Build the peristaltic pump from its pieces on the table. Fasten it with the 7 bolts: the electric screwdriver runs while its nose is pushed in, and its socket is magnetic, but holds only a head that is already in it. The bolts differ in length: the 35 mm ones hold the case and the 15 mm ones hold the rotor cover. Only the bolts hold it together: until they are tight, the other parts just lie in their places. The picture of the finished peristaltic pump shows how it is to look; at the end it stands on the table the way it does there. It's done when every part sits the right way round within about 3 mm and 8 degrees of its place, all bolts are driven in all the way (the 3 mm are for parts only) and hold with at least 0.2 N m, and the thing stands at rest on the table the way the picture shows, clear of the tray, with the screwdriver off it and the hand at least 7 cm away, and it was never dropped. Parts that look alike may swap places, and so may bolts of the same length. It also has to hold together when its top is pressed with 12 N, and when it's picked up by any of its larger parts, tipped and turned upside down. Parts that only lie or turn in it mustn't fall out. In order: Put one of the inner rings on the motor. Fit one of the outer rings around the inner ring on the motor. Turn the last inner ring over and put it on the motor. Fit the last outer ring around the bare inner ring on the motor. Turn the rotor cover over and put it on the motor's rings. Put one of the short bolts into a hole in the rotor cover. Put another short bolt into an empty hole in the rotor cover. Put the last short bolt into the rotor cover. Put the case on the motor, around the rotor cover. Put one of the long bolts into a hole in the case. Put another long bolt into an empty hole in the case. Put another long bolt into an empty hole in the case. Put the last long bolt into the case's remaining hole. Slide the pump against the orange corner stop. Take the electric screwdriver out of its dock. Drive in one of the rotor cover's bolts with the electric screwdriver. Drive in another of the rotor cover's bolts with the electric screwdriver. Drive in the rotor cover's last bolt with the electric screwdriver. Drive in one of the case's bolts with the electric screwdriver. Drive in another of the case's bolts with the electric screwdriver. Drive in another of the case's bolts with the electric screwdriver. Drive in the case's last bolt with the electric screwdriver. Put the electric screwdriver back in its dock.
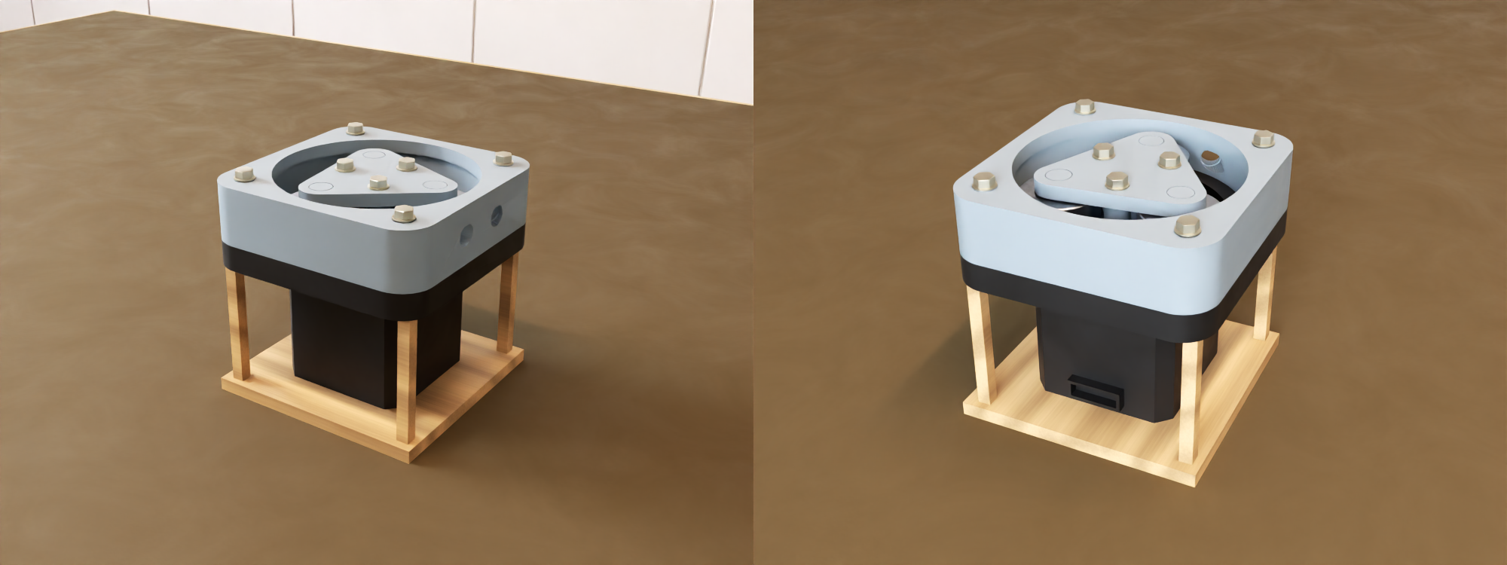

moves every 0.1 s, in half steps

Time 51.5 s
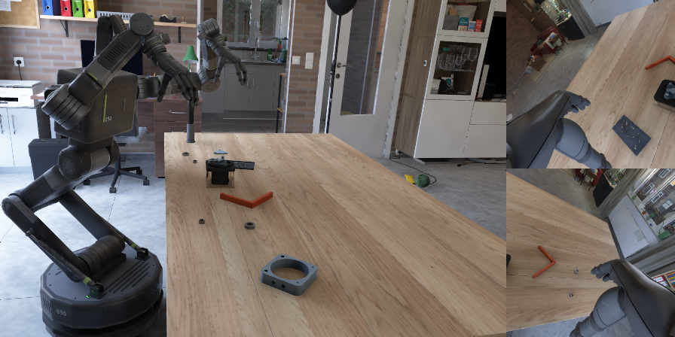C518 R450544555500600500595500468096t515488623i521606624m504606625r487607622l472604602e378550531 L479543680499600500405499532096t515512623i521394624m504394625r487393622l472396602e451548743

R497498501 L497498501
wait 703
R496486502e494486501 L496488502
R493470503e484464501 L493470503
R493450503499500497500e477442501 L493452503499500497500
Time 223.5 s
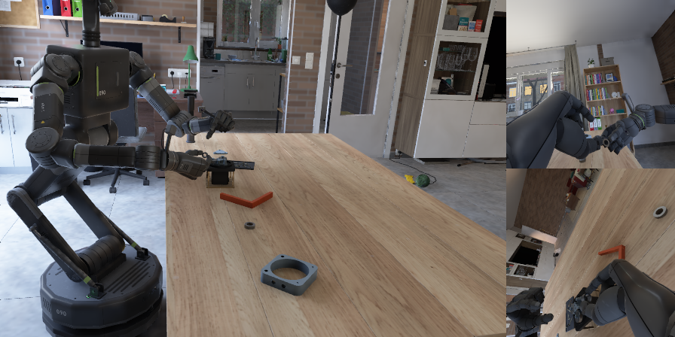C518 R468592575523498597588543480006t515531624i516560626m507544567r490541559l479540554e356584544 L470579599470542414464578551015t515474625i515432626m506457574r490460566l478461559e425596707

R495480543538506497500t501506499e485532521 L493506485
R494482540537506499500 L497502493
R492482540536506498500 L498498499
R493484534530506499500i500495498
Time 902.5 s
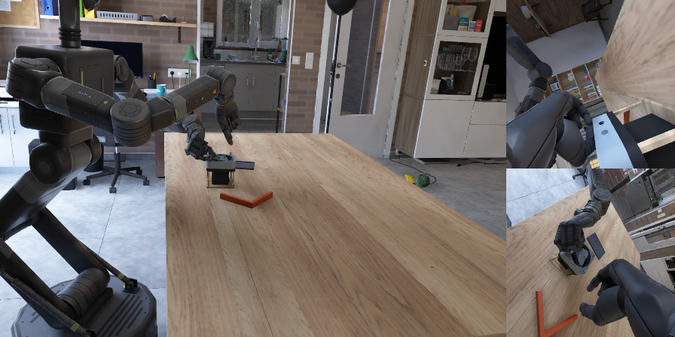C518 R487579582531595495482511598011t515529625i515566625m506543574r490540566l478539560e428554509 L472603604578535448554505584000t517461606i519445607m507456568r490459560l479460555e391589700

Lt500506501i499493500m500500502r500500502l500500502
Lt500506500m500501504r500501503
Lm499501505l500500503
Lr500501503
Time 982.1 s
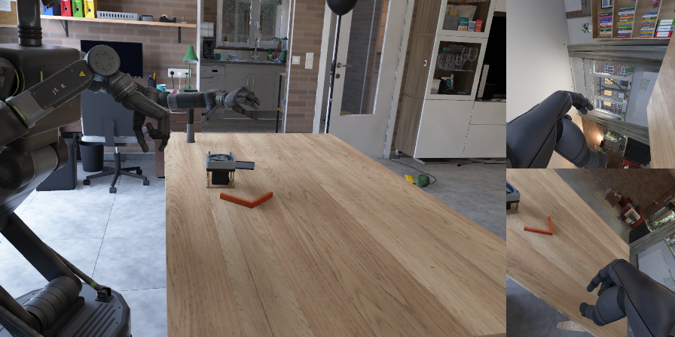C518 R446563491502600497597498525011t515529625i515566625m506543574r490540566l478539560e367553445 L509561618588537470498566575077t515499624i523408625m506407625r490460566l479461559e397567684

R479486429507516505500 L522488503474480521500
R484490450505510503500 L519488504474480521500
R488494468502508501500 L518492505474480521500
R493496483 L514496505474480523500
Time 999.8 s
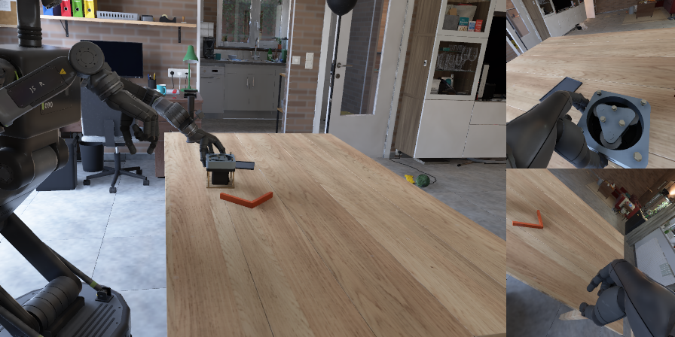C518 R443562481501600500599500517011t515529625i515566625m506543574r490540566l478539560e359551441 L472612624532591472435499424080t513502624i523408625m506407625r490460566l479461559e397567684

L528498509500518500500t503496501
L532500510500522500500i501502500m500501500
L536500511498522499500t504487502i500505501m500504500r500500499l500500499e498480510
L538500512498522499500t504481502i500508501m500507500r500500497l501500497
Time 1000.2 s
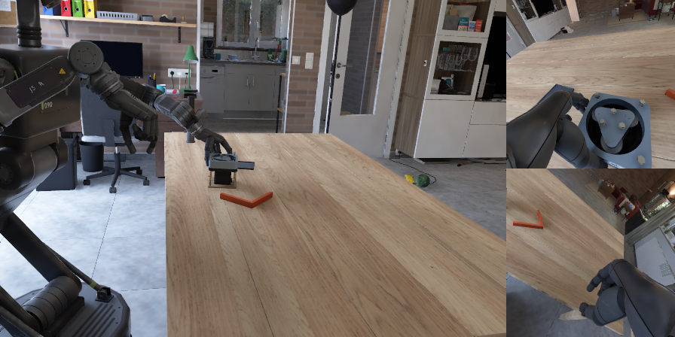C518 R442561481501600500599499517011t515529625i516566625m507543574r490540566l478539560e359551441 L477612626527591467425499434082t511505623i523408625m506409625r490460566l478461559e397564686

L536498511500522500500t504479502i500509501m500507500
L536498508501522498500t505482501i500506500r500500497l501499497
L538498505499522497500t505489501i500501500m500499500r500500497l501499498
L538498502498522499500t505496500i501498500m500497500l500500498
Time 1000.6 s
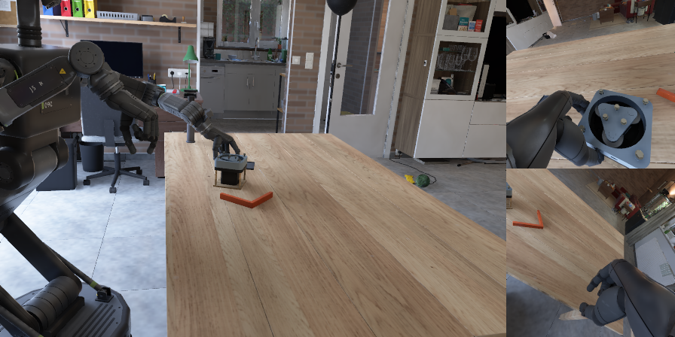C518 R443562481501600500599500517011t515529625i516566625m507543574r490540566l478539560e359551441 L483612627522591464416499445064t510494624i523414626m506415625r490460562l479460556e397561687

L536498498498522499500i501503500m500501500r500500497l500500498
R500498500502500501500 L535498495501520498500t505500500i501499500m500497500r500499498l500499498
L536498493501520498500t505496501i500503500m500501500l500499500
L534498490498522499500t506498501i500497500m500496500r500499501
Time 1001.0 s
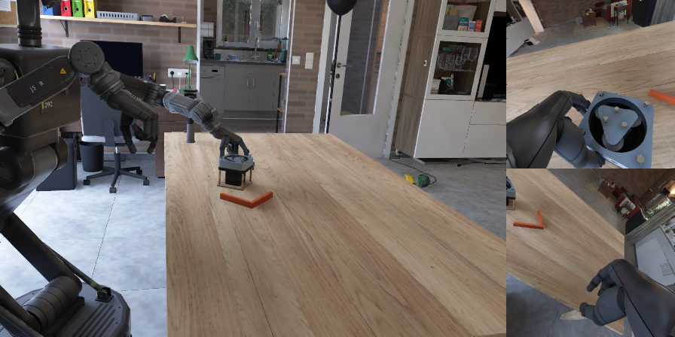C518 R443561481500600500599500517011t515529625i516566625m507543574r490540566l478539560e359551441 L491612627516591461408499461072t510500624i523413626m506412625r490459559l478460553e399561686

L532498488498522499500t505494501i500502500m500501500r500500502l501501502
L532498486498520499500r500500503l501501502
L531498483500518500500l501501502
L531498480500518500500t505493501r500500502l500500502
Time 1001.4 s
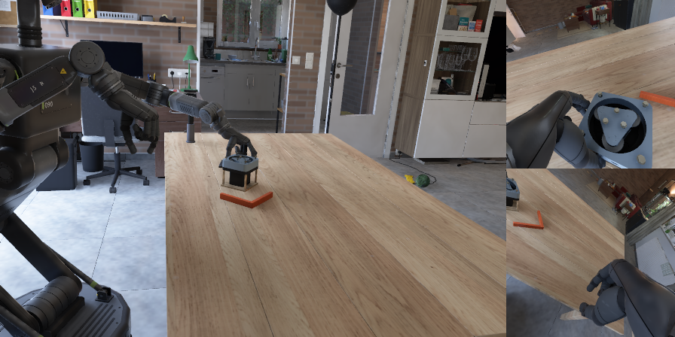C518 R443562481500600500599500517011t515529625i516566625m507543574r490540566l478539560e359551441 L497612625510590458403499475073t509501623i523413626m506413625r490459562l479461556e403560682

L530498477500518500500
L529498476498518499500r500500501
L527498472498516499500t505494501r500500501l501500501
L523498470501514498500
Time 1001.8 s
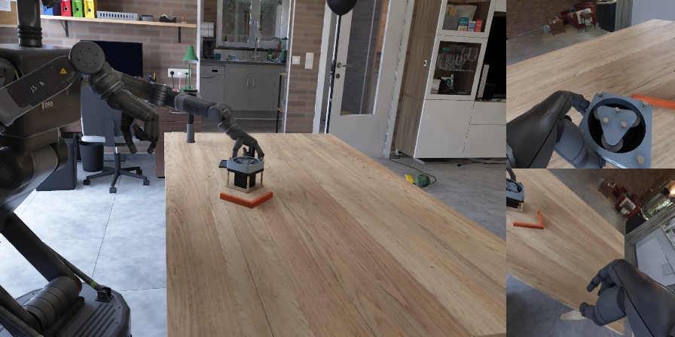C518 R443562481500600500599500517011t515529625i516566625m507543574r490540566l478539560e359551441 L503612621504590457401499488073t510501623i523413626m506413625r491459564l478460558e408561677

L518500466500512500500
L516500467500510500500
L512500465500508500500i501502500r499500501e519498476
L506500463
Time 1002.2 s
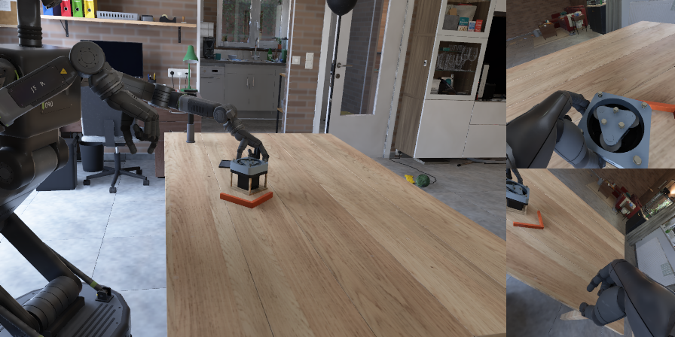C518 R443562481500600500599500517011t515529625i516566625m507543574r490540566l478539560e359551441 L507612616502590457400500495073t509501623i523412625m506413625r490459564l479461558e412561672

L501502460
L497502459
L492502458497496501500
L488502458499492502500t506497501i501498500m500495500
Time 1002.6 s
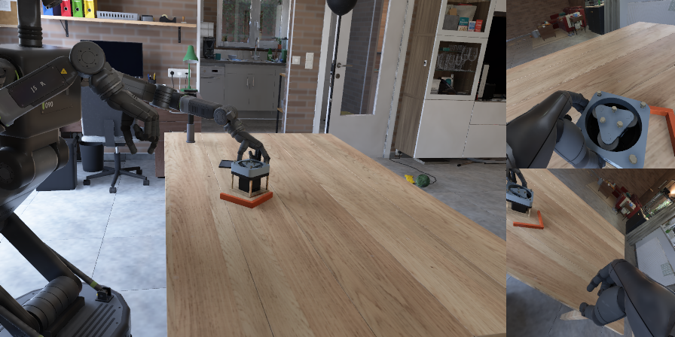C518 R443562481500600500599500517011t515529625i516566625m507543574r490540566l478539560e359551441 L507612610502590457400500494074t510501624i523409625m506413625r490459565l479461558e414561669

L482502459500490500500t505494501i501505500m501500500
L480502459499488502500
L480502462499486502500m500502500
L481502465499488502500
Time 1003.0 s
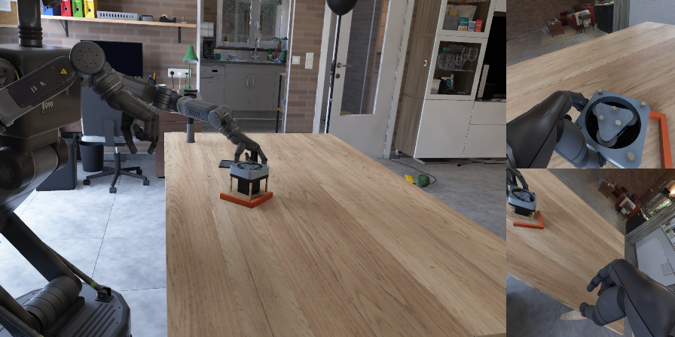C518 R443562481500600500599500517011t515529625i516566625m507543574r490540566l478539560e359551441 L505612604506590457401500485074t511499624i523408624m507413625r490459565l479461558e414563668

L481502467499490502500
L484500474500492500500
L486502478
L489502485499498502500
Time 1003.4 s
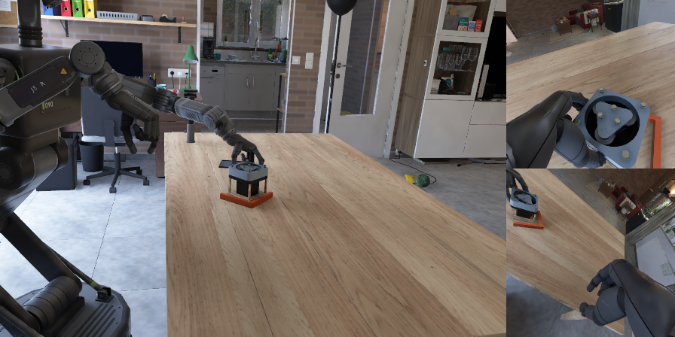C518 R443562481500600501599500517011t515529625i516566625m507543574r490540566l478539560e359551441 L503612600509590458402500479073t511498624i523407624m506413625r490459565l479461558e414564667

Li500507501
Lt504500501i500503501m500496500
Lt503498500i500506501m500501500
Lm500501500
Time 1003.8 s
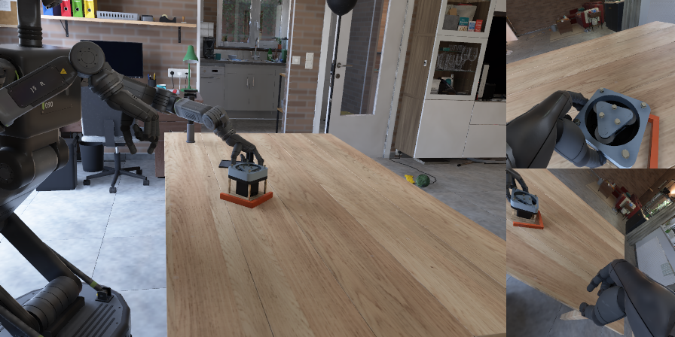C518 R443562481500600501599500517011t515529625i515566625m506543574r490540566l478539560e359551441 L502612600509590458402499478074t512498624i523407625m506411625r490459565l479461558e414564667

Lt502497500
hold
hold
hold
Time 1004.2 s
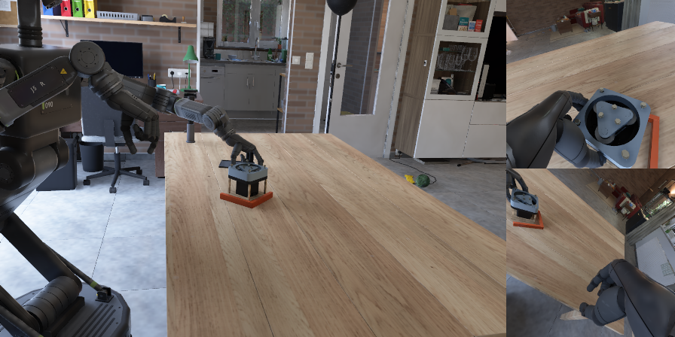C518 R443562481500600501599500517011t515529625i515566625m506543574r490540566l478539560e359551441 L502612600509590458402499478072t512497624i523407625m506412625r490459565l479461558e414564667

hold
hold
hold
hold
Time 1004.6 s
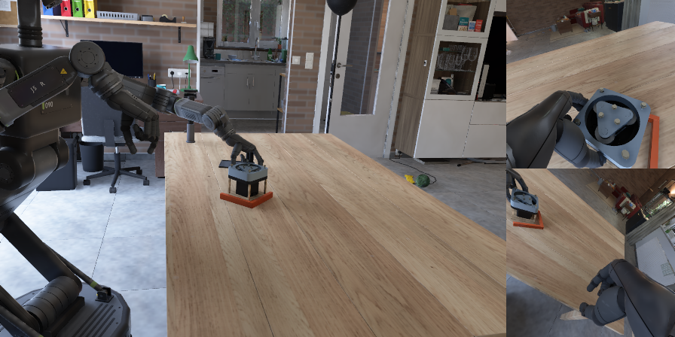C518 R443562481500600501599500517011t515529625i515566625m506543574r490540566l478539560e359551441 L502612600509590458402499478072t512497624i523407625m506412625r490459565l479461558e414564667

hold
hold
hold
hold
